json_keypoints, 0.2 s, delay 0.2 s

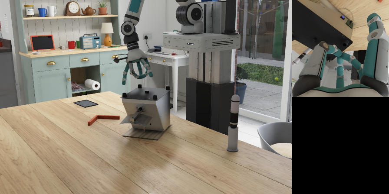R 417 53 237, -7 31 -95, -96 -26 -1, 1, tips 0 -8 133, 96 -31 142, 6 7 132, -6 6 133, -95 -31 142. Base. Camera 1339 1481 571, -54 -81 -24, -83 56 -2
{"arm": {"points": [425.7, 16.4, 350.6, 427.2, 56.2, 237.0, 407.3, 50.8, 236.7], "thumb": [0.0, -7.5, 132.7], "index": [95.5, -31.1, 141.6], "middle": [5.8, 7.1, 132.3], "ring": [-5.5, 6.0, 132.6], "little": [-94.8, -30.9, 141.9]}, "base": [0.0, 0.0, 0.000]}

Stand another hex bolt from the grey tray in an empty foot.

{"arm": {"points": [435.0, -18.2, 328.9, 429.8, 55.4, 233.7, 410.0, 52.7, 234.8], "thumb": [-1.0, -3.8, 129.6], "index": [95.6, -31.1, 141.5], "middle": [5.9, 5.1, 132.3], "ring": [-3.8, 5.0, 130.9], "little": [-94.9, -31.0, 141.8]}, "base": [-0.2, 0.0, 0.000]}
